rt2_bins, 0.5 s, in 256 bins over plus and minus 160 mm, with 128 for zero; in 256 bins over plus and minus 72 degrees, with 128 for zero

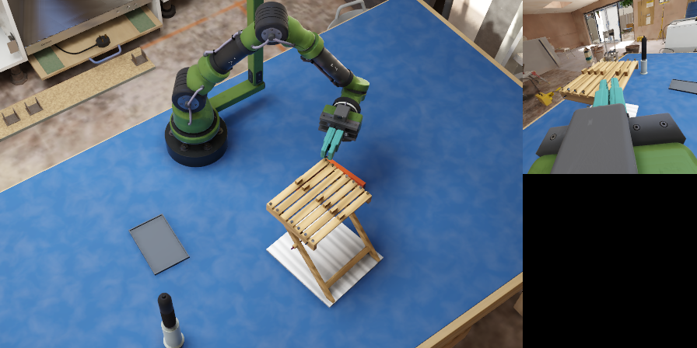R 359 156 230, 56 -83 2, -83 -56 0, 6. Camera 1139 -574 1605, -48 33 -81, 57 82 0

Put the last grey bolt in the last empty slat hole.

0 128 128 126 128 128 128 254
